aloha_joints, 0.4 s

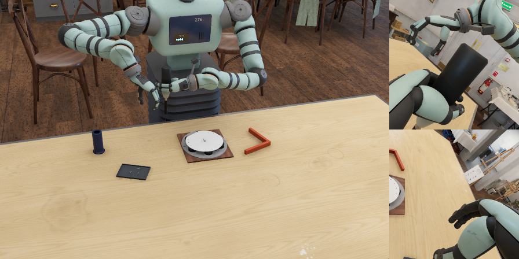R joints 61 82 -50 108 110 -64 18, 505 -270 271, 0 0 -100, 76 65 0, 46, tips 13 10 105, 20 69 105, 6 69 105. L joints 46 14 -50 100 92 -41 59, 337 -194 260, -63 -76 -15, -77 64 4, 0, tips 12 -36 103, 20 -50 103, 5 -42 103. Torso joints 265. Base. Camera 1899 -516 1050, -81 24 -53, 28 96 2
[0.800, 0.236, -0.872, 1.750, 1.610, -0.716, 1.031, 0.00, 0.012, -0.036, 0.103, 0.020, -0.050, 0.103, 0.005, -0.042, 0.103, 1.072, 1.432, -0.864, 1.884, 1.916, -1.116, 0.306, 0.57, 0.013, 0.010, 0.105, 0.020, 0.069, 0.105, 0.006, 0.069, 0.105, 0.265, 0.000, 0.000, 0.000]

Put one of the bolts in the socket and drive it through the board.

[0.803, 0.238, -0.872, 1.752, 1.607, -0.717, 1.036, 0.00, 0.014, -0.047, 0.099, 0.019, -0.045, 0.101, 0.005, -0.040, 0.102, 1.072, 1.432, -0.864, 1.884, 1.915, -1.117, 0.308, 0.57, 0.013, 0.010, 0.105, 0.020, 0.069, 0.105, 0.006, 0.069, 0.105, 0.265, 0.000, 0.000, 0.000]
